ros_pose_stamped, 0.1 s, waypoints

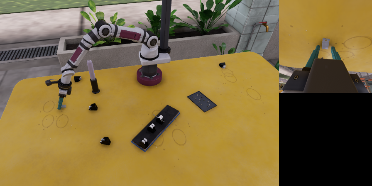R 163 -569 24, 1 -42 -91, 100 2 0, 40. Camera 1053 -237 860, -73 11 -68, 18 98 -2
pose: {position: {x: 0.1631, y: -0.5686, z: 0.0243}, orientation: {x: 0.686, y: 0.696, z: -0.150, w: 0.154}}
gripper: {position: 0.0399}

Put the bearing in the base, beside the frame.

pose: {position: {x: 0.1608, y: -0.5691, z: 0.0176}, orientation: {x: 0.685, y: 0.696, z: -0.150, w: 0.153}}
